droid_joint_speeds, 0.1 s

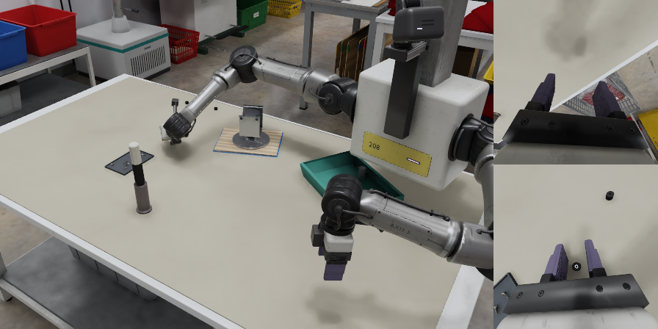R joints 8 94 -38 88 -132 89 127, 278 -790 36, -38 -72 -58, -88 47 0, 31. L joints 86 29 -75 95 86 -101 20, 551 109 166, 3 -3 -100, 71 71 0, 64. Torso joints 184. Base. Camera 1224 510 899, -61 -59 -53, -69 72 -1

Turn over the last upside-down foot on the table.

[-0.02, 0.01, -0.06, -0.51, 0.39, 0.36, 0.19, 0.65, 0.00, 0.00, 0.00, 0.00, 0.00, 0.00, 0.00, 0.32, 0.000, 0.000, 0.000, 0.00]
